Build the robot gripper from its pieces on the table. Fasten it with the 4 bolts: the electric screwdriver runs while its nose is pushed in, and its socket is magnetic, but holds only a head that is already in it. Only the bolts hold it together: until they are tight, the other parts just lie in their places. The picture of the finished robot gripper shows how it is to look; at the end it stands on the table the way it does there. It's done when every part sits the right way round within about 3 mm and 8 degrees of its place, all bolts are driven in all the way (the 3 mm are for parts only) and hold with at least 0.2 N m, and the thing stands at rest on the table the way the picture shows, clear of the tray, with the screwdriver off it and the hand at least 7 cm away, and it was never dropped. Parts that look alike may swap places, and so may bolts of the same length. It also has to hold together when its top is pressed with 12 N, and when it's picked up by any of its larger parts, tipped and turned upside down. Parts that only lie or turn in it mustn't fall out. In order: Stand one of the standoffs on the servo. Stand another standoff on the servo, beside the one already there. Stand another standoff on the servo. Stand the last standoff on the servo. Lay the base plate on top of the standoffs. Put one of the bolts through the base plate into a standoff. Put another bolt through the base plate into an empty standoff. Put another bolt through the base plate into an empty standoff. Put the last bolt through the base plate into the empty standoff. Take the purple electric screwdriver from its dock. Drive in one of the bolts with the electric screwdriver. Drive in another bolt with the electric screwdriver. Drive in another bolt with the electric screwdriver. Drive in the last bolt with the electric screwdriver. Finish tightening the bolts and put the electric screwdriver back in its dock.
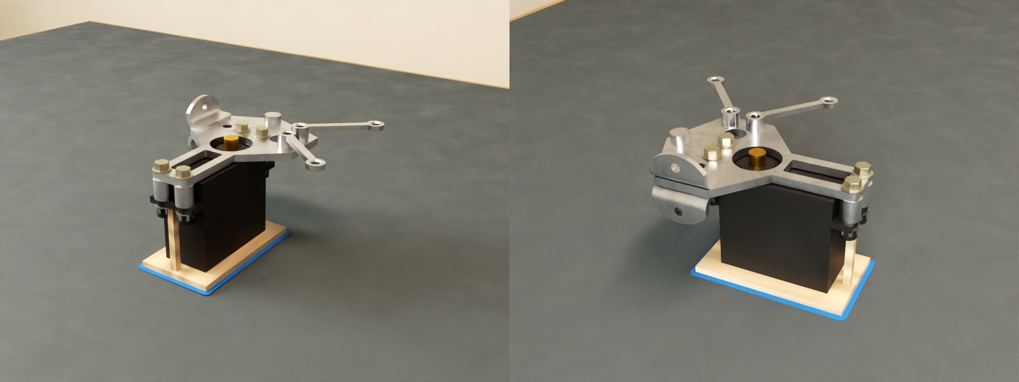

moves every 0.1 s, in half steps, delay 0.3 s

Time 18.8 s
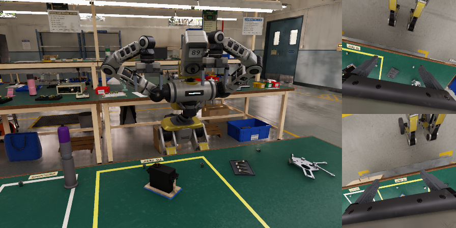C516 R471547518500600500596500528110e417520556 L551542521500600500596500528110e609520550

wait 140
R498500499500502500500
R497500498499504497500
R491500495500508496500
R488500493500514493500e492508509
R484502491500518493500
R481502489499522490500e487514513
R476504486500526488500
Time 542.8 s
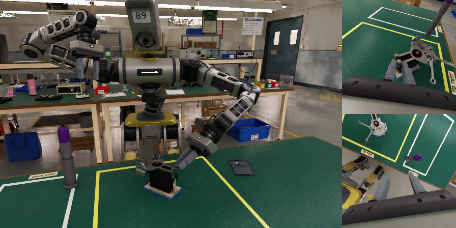C516 R422526458503597476442482421052e355495493 L504593417426556464460506591018e586548495

hold
hold
hold
hold
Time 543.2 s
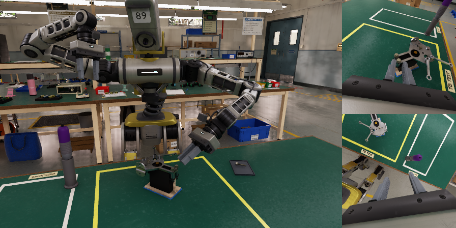C516 R422526458503597476442482421052e355495493 L507590418426556463460506591018e588546496

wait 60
L503488502
L508472502
L521460508499500490500
L537456517495502476500
L555460532494506462500
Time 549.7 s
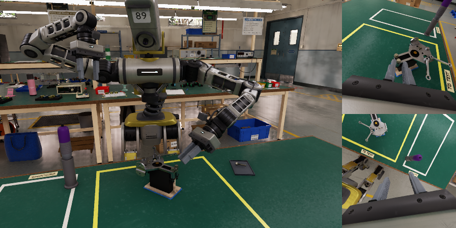C516 R422526458503597476442482421052e355495493 L507589418426556463460506591018e588546497

L570468546494508450500
L582478553494510443500
L585490557496512440500
L587504558500514440500e517466533
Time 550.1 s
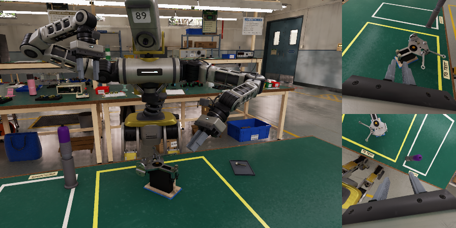C516 R422526458503597476442482421052e355495493 L516580423438569463464517592018e592537500

L590516560505516440500
L589524562508518440500
L585530561509518441500
L584538559511518442500
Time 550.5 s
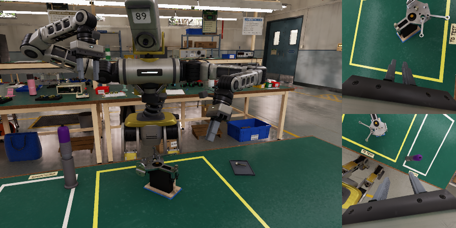C516 R422526458503597476442482421052e355496493 L535579435470589465483531594018e597528509

L583544556516520442500
L580552554520518442500
L573558550522518443500
L557562541521516452500
